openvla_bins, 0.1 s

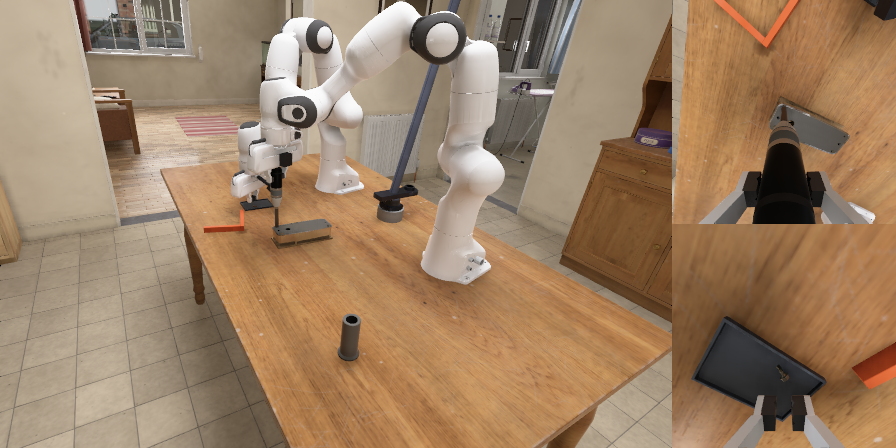R -323 -100 1460, -7 89 46, -45 38 -81, 12. L -184 -147 1168, -6 89 45, 60 -32 73, 37. Camera 630, 6 -89 -45

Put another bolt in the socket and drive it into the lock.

128 128 128 128 128 128 39 128 127 128 128 128 128 86
